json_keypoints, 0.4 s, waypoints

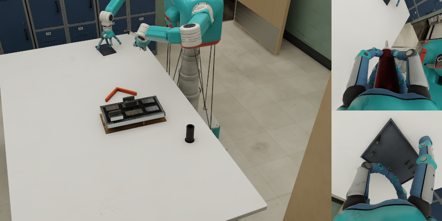R 488 -282 29, 0 0 -100, 24 -97 0, 0, tips 0 -5 111, 83 0 118, 0 4 110, -83 0 118. L 357 162 252, -8 -73 -68, 19 -68 70, 26, tips 0 21 122, 20 0 122, 0 -19 122, -19 0 122. Base. Camera 754 2011 1233, -22 -76 -61, -96 28 1
{"right": {"points": [487.8, -281.8, 148.6, 485.6, -272.2, 28.5, 490.5, -291.6, 28.6], "thumb": [0.0, -4.5, 110.7], "index": [82.9, 0.0, 118.2], "middle": [0.0, 4.3, 110.4], "ring": [-82.9, 0.0, 118.2]}, "left": {"points": [366.3, 249.4, 333.7, 361.1, 146.6, 267.9, 352.4, 178.2, 235.4], "thumb": [0.0, 20.6, 122.1], "index": [19.6, 0.0, 122.1], "middle": [0.0, -19.0, 121.9], "ring": [-18.9, 0.0, 121.8]}, "base": [0.0, 0.0, 0.000]}

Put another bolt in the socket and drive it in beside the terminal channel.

{"right": {"points": [475.9, -265.7, 170.6, 476.1, -245.6, 51.9, 482.6, -264.5, 50.4], "thumb": [0.0, -2.5, 108.9], "index": [83.3, 0.0, 118.0], "middle": [0.0, 1.9, 108.9], "ring": [-83.0, 0.0, 118.2]}, "left": {"points": [409.8, 236.6, 335.4, 391.7, 142.8, 261.2, 383.2, 165.5, 241.2], "thumb": [0.0, -4.4, 107.1], "index": [-18.4, -8.0, 92.1], "middle": [-1.0, 21.0, 89.9], "ring": [19.1, -8.0, 90.8]}, "base": [0.7, 0.0, 0.000]}
